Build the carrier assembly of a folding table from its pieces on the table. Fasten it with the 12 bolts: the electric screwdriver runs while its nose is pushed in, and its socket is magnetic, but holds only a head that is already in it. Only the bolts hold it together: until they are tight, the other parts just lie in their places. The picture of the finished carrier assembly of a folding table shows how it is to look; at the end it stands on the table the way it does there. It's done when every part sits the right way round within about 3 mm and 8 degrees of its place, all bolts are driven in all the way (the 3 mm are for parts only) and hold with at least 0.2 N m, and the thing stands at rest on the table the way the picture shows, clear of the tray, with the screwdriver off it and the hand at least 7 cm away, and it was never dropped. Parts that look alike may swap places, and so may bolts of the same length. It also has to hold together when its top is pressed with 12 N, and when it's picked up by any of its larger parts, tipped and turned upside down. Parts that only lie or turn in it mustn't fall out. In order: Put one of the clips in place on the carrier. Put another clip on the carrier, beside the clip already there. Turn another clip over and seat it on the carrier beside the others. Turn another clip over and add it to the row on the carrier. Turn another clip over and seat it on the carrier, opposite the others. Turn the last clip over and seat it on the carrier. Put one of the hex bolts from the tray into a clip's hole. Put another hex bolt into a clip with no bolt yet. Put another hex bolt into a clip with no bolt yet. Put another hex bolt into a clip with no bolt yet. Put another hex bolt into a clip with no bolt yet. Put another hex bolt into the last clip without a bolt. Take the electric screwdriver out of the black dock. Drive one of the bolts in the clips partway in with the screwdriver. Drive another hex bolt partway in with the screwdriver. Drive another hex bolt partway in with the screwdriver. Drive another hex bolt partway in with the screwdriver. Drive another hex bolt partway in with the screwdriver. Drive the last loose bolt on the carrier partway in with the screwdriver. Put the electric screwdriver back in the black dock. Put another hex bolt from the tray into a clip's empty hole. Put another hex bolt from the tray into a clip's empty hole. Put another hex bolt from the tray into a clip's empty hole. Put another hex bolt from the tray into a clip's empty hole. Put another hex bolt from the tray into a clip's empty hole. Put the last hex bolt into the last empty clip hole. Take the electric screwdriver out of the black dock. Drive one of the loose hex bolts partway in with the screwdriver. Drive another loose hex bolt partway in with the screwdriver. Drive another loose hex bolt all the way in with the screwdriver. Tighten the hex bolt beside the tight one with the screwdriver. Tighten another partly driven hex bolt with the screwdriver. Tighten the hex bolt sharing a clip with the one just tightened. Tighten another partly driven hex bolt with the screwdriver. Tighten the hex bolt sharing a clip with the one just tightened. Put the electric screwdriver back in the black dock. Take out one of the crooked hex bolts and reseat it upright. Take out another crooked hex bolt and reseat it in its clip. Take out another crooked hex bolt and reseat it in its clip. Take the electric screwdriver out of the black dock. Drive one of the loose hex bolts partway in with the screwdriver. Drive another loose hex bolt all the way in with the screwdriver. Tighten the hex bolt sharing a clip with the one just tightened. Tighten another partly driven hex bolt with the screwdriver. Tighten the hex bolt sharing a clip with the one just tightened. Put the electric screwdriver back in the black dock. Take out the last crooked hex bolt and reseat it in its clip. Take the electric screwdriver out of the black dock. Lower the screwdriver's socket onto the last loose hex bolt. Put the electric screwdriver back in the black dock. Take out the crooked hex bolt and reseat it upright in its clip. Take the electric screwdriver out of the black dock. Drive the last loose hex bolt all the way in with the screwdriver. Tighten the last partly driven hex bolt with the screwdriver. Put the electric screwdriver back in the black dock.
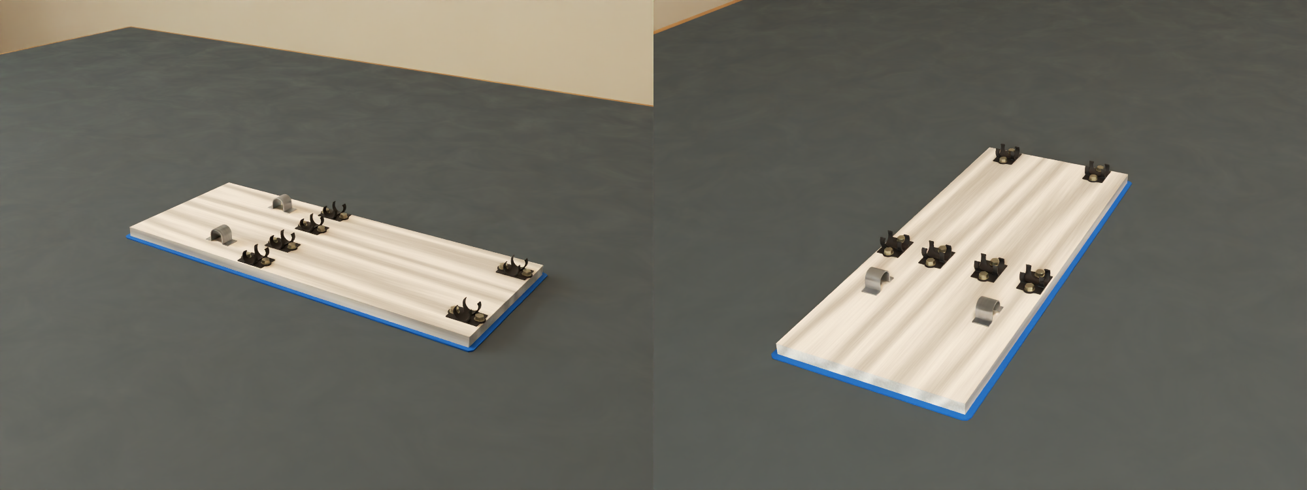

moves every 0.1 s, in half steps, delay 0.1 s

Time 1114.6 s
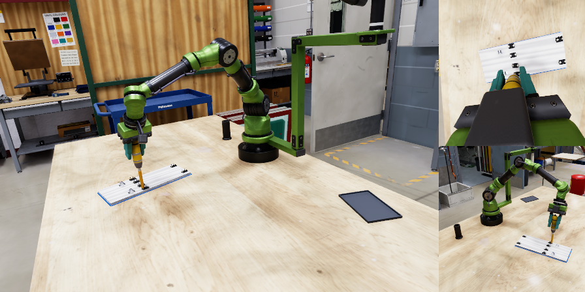C520 R419586485474590536579498561034e500510498

R500502503
hold
R500502497
R503500493
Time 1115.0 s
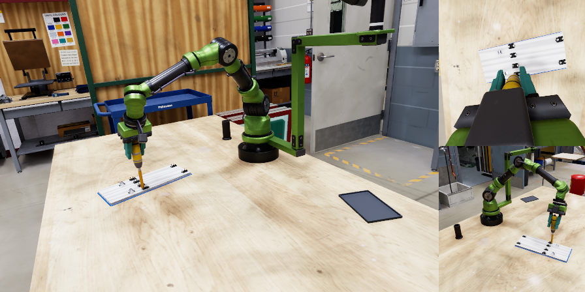C520 R419586485474590535579499561034e500510498

hold
R503502493
R500504497
hold
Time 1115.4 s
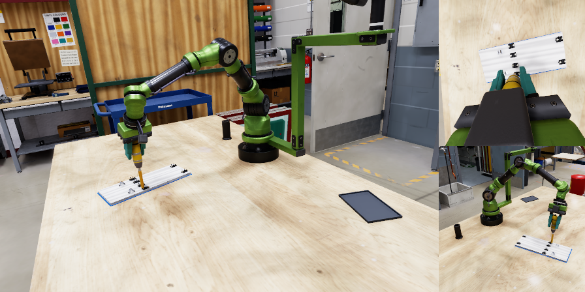C520 R419586484474590536579498561034e500510497

R502504499
hold
hold
hold
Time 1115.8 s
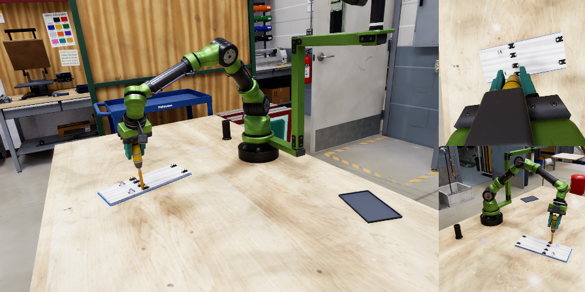C520 R419586484474590536579498561034e500510498

hold
hold
hold
hold
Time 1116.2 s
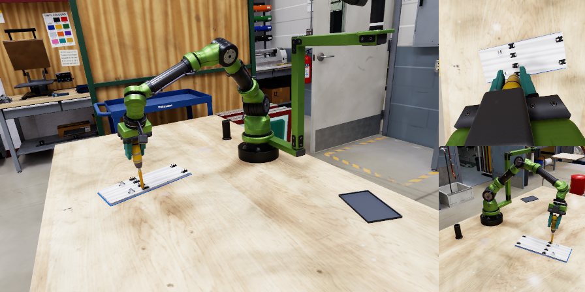C520 R419586484474590536579498561034e500510498

hold
R502502499
R500502500
R498502501
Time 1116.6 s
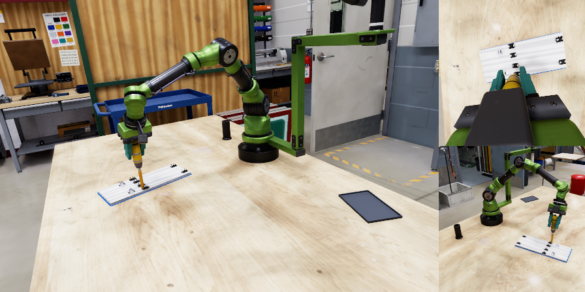C520 R419586484474590536579498561034e500510498

R498502501
hold
R500502497
R501502494
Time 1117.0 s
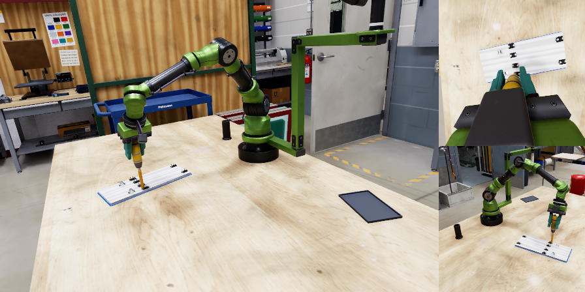C520 R419586485475590535579498561034e500510498

R503502493
hold
R502504499
hold
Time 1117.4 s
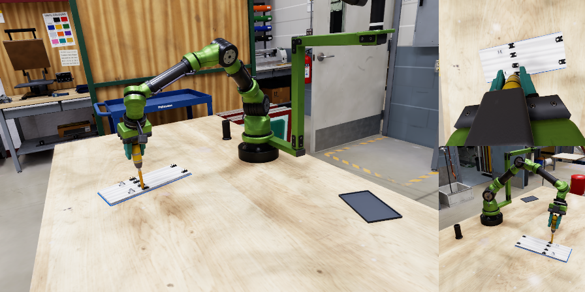C520 R419586484474590536579498561034e500510497

hold
hold
hold
hold
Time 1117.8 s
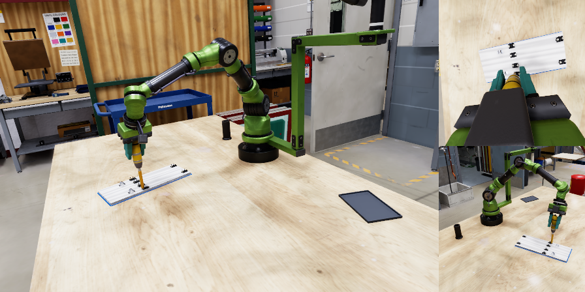C520 R419586484474590536579498561034e500510498

hold
hold
hold
hold
